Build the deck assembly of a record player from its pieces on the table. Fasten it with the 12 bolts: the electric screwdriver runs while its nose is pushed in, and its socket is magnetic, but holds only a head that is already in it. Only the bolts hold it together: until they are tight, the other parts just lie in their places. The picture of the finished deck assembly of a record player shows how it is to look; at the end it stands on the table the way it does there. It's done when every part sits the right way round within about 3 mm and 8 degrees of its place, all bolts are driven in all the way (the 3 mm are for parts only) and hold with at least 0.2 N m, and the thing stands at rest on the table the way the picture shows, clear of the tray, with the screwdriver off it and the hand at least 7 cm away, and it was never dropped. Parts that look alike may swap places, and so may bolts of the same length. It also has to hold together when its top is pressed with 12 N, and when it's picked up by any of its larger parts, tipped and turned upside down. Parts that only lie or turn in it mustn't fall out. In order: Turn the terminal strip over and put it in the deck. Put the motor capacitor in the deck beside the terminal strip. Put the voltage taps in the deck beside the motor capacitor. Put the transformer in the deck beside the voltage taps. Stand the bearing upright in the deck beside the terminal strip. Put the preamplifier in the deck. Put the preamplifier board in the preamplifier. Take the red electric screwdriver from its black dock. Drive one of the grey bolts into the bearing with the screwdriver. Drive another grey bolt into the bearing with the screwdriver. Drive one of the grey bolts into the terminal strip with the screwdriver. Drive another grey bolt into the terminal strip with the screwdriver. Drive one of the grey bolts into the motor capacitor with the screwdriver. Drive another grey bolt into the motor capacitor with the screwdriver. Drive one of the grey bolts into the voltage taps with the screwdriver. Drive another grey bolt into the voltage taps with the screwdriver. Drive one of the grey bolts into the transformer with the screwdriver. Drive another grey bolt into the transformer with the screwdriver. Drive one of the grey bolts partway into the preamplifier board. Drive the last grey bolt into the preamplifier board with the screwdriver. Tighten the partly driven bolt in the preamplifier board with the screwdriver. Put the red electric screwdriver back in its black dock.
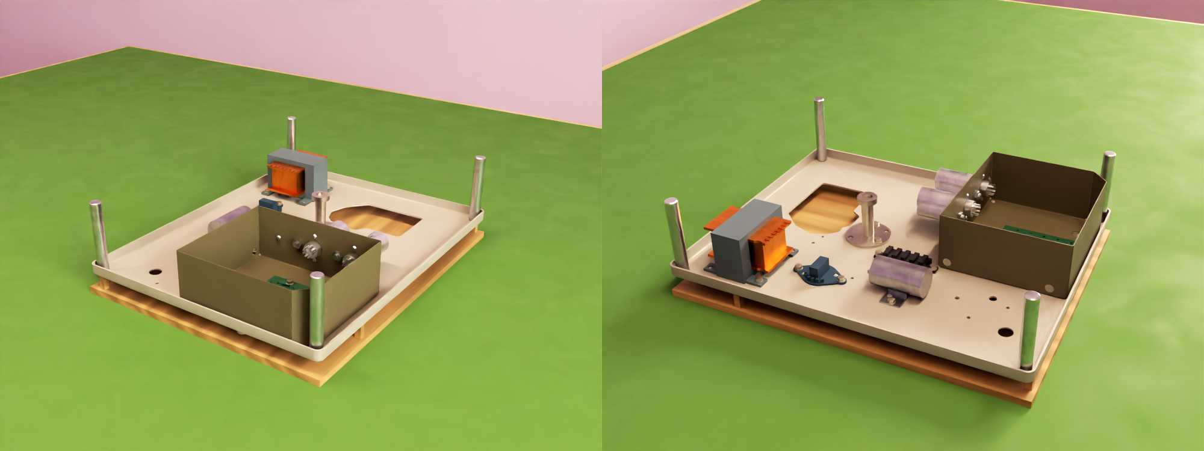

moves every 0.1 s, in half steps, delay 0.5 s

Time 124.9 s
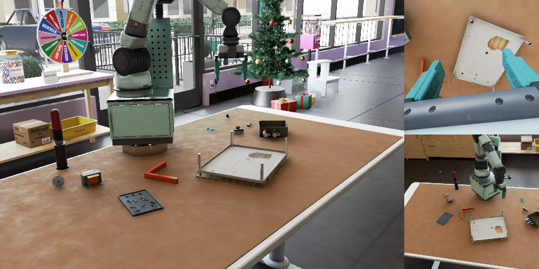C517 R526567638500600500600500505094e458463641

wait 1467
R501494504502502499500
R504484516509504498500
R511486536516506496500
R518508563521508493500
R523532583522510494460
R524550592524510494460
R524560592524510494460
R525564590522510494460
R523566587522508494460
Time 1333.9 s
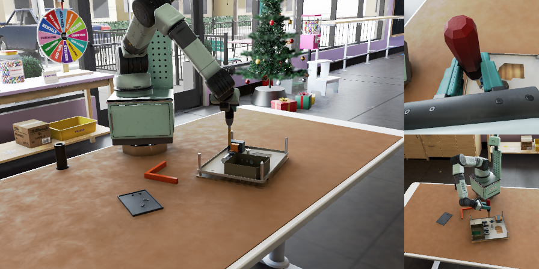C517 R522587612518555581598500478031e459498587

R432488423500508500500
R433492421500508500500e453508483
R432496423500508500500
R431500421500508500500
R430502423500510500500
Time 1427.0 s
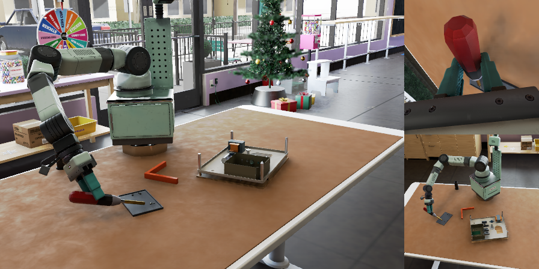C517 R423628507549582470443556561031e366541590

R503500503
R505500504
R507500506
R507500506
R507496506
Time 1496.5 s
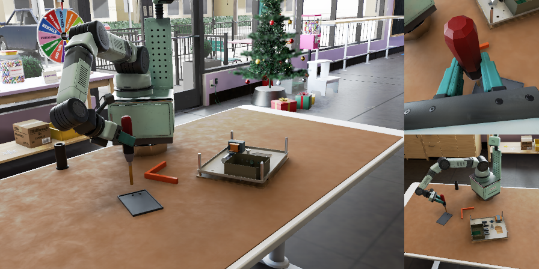C517 R441596542550554567580500440031e411521571

R500508500
R500506500
R500504500
R500502500
R500502500
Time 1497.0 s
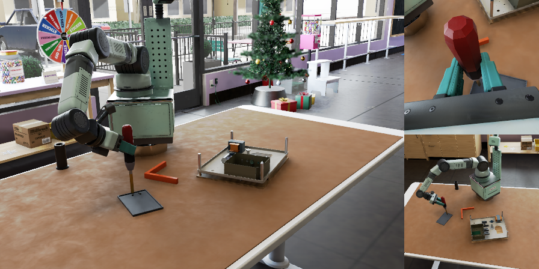C517 R441603542550554567580500440031e411526570

hold
R500502500500506500500
R501502498500512500500
R502502499500522500500
R505502497500530500500
R505502495500534500500
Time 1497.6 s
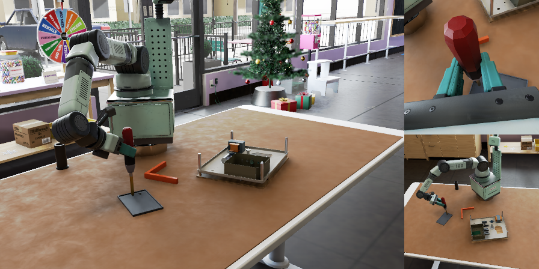C517 R441605542550554567580500440031e411527570

R505502495500534500500
R505500495499534502500
R505500495499534502500
R504502495498532499500
R504502495498534499500
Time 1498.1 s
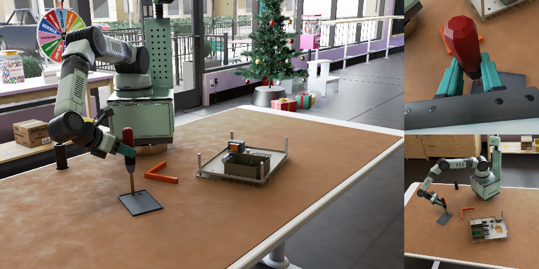C517 R441605541559554560571500429031e407524571

R505500495500534500500
R505500495500534500500
R505502495500532500500
R504502495500534500500
R504500495500534500500
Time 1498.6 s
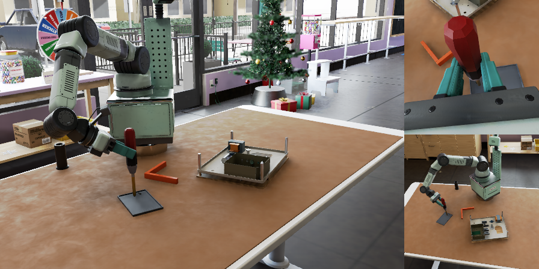C517 R443605540574554539546500411031e401516576

R504500495500534500500
R508500494499534502500
R508502494500534500500
R505502495500534500500
R504500495500532500500
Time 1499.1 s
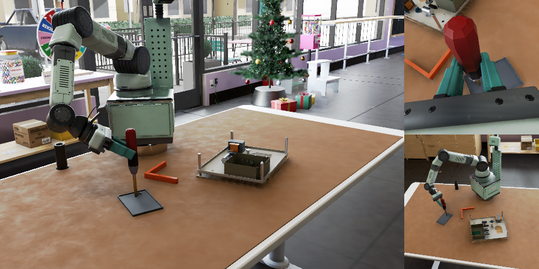C517 R444605539583554515518500402031e396509581

R503500497500528500500
R503502497500520500500
R502502499500512500500
hold
R500498500
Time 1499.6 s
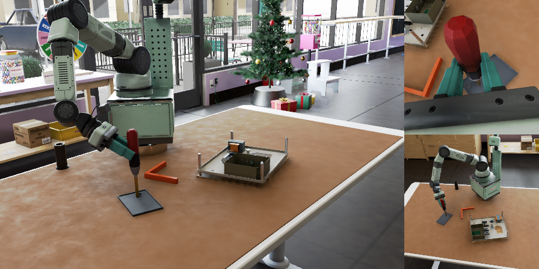C517 R445605537583554489487500401031e391504586

R500496500
R500494500
R500492500
R499484496502502499500
R498480493505506497500
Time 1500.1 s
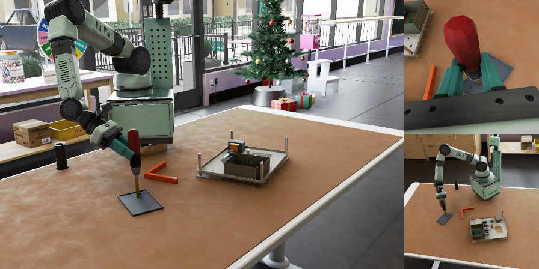C517 R446605537580555476471500404031e388501589

R492480483510512493500
R484488475518518488500
R476494468522522487500
R473498470524524488500
R469500469525524486500
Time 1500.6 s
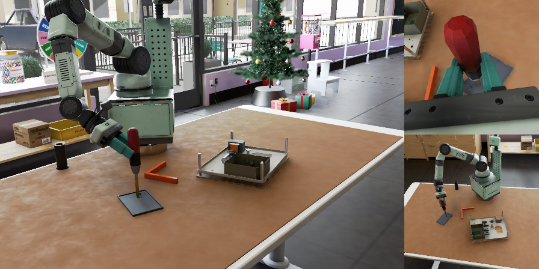C517 R446604537580555476471501404031e389500589

R467502468525524486500
R467506470525524484500
R466508472523524484500
R464510473523524484500
R461512475523524484500
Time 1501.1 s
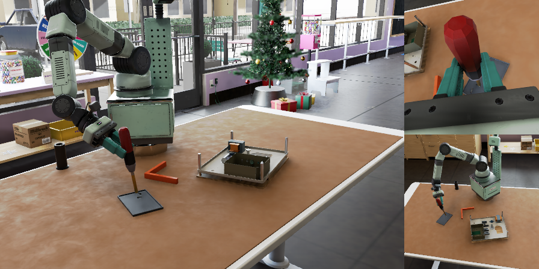C517 R441601531580552472457519412031e389500589

R461516477523522484500
R458518478525522484500
R462520481524522482500
R462524481524522482500
R461526485524520482500
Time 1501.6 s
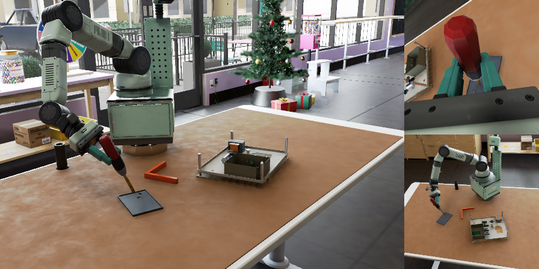C517 R432603523581548465444543430031e386506587

R462526487524520482500
R461530489524520480500
R463532492524520480500
R466534495524520480500
R468536495524520480500
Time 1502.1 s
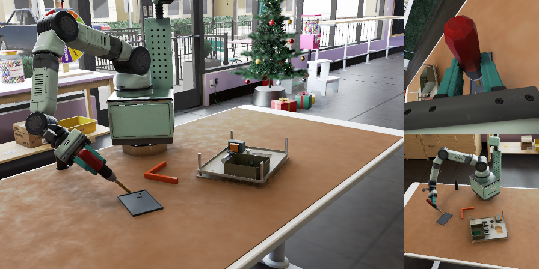C517 R422609518580544459441566454031e382514585

R471538498522518479500
R477536502522516481500
R486532505517514484500
R496524507511510489500
R501512504
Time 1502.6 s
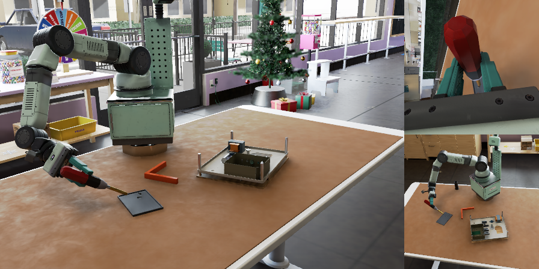C517 R413617515580539454448583480031e377524584

hold
hold
R500500500501500498500
hold
hold
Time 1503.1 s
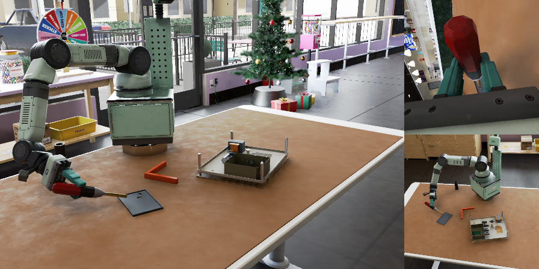C517 R408626516579535450460592501031e374534584

hold
hold
hold
hold
hold
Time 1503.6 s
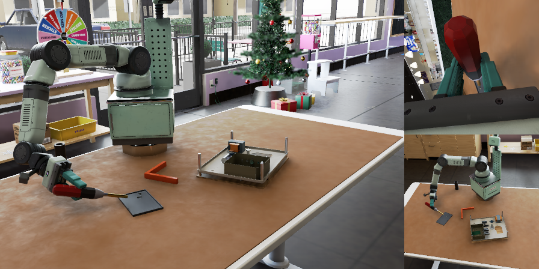C517 R408626516579535450461592502031e374535584

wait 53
R503498497500496500500
R510498486500488500500
R519498476500478500500
R526500472501474498500
R526500474499476498500
R514500485498486499500
hold
hold
hold
R500498500
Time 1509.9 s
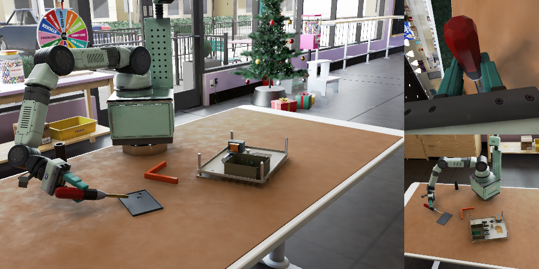C517 R412626512585535461461592497031e378540580

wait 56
R503500503
R506500508
R511502511
R513504512
R515506513502498499500
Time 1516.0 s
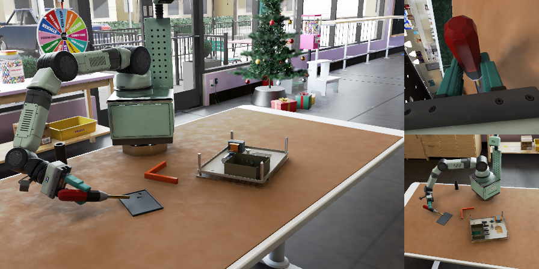C517 R413626510587535466461592494031e380543579

R513506512
R511506511
R510504509
R507502506
R505500504
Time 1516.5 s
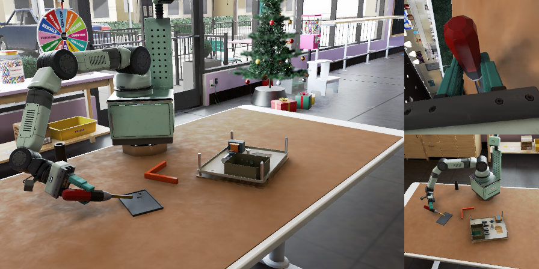C517 R416627512587535466461592495031e380542579

R503500503
R505500504
R507500506
R508500508
R511498511
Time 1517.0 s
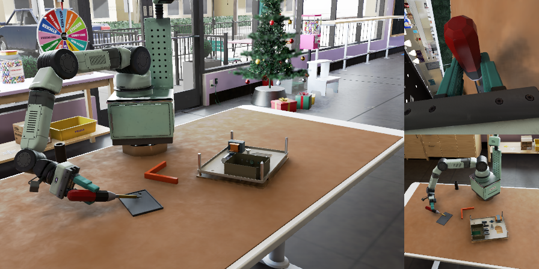C517 R418629515588535467461592495031e381541579

R515498514
R515498513
R514498510
R510496509
R508494508
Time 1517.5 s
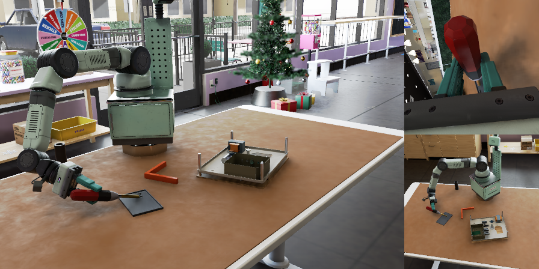C517 R420629516588535467461592495031e381541579

R505496505
R505498504
hold
R502500501
R501502502
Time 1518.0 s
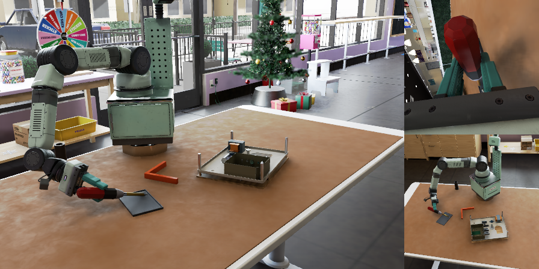C517 R424629519588535467461592495031e381538579

R501504502
hold
R503502503
hold
R502498501
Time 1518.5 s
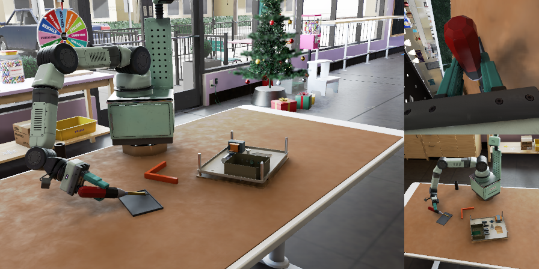C517 R424629519588535467461592495031e381537579

hold
R502496501
hold
R500496500
R498496499
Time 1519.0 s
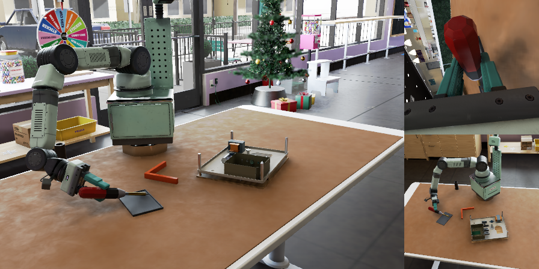C517 R425629520588535467461592495031e381538579

R495494496
R488494490
R483492485
R481490484
R481488484
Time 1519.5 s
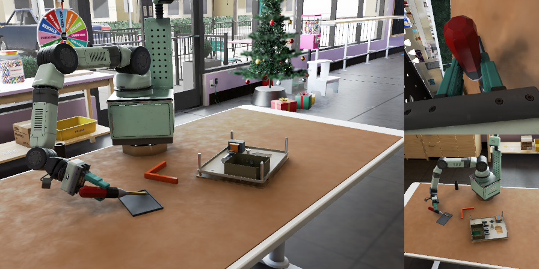C517 R425629520588535467461592495031e381537579

R481490484498502499500
R485492487
R491494493
hold
hold
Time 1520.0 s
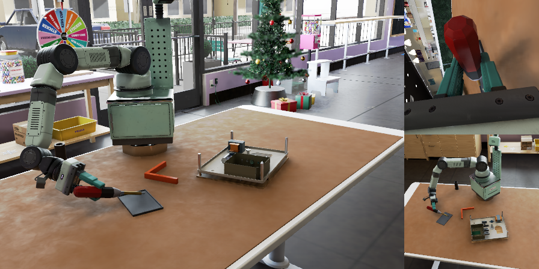C517 R421627517588535467461592495031e381538579

hold
hold
hold
hold
hold
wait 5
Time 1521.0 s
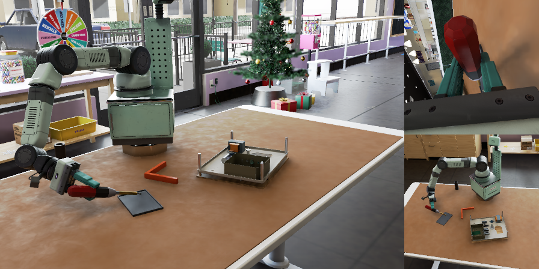C517 R419626515587535466461592495031e380538579

hold
hold
hold
hold
hold
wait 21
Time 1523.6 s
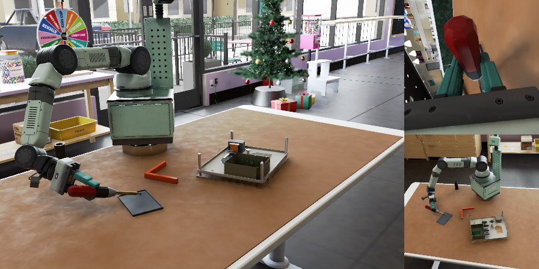C517 R419626515587535466461592495031e380538579

hold
hold
hold
hold
hold
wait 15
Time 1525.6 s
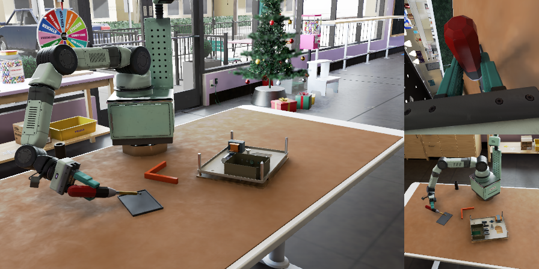C517 R419626515587535466461592495031e380538579

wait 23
R504492499500498500500
R511474499495494503500
R523452500488490507500
R542432505482484512500
R559426512480480513500
R570428517479480515500
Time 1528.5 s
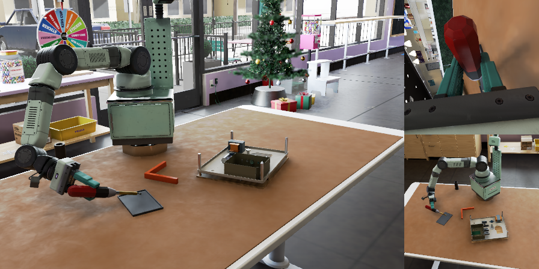C517 R419626515587535466461592495031e380538579

R577436523480480513500
R586440528478478513500
R589446531478476511500
R590448533478478511500
R592452536479478509500
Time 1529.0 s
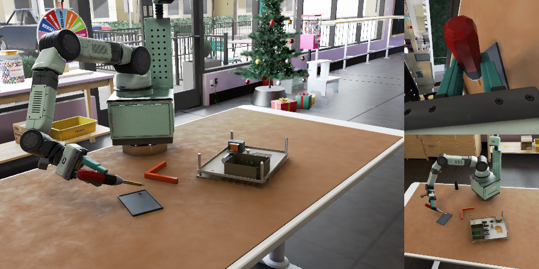C517 R427613516588539472455587480031e385524580

R591456538479478509500
R593458540479476509500
R590462542481476507500
R592464542481476507500
R593468545479476507500
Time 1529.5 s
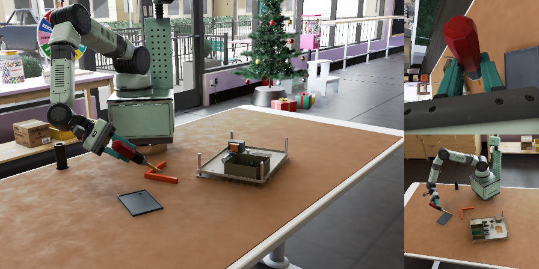C517 R449599523587545480451575455031e396506582

R593470547480476505500
R592472548481476503500
R590474550478474504500
R589480554478474504500
R589482554479474502500
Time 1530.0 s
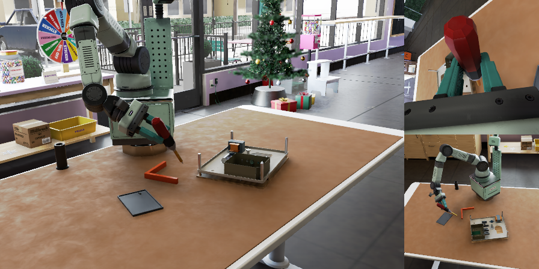C517 R473589533586549490458561433031e407494586

R588486556481472501500
R590490558479472500500
R591494562477470500500
R586500563478470498500
R579508561478470498500
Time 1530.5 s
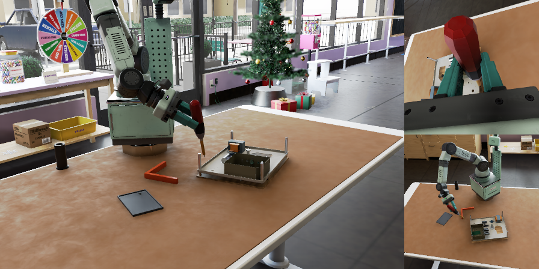C517 R497582546585553499472544414031e419488589

R571516557478472496500
R564526555480470497500
R554534552481470495500
R537546546481472495500
R520550533483476495500
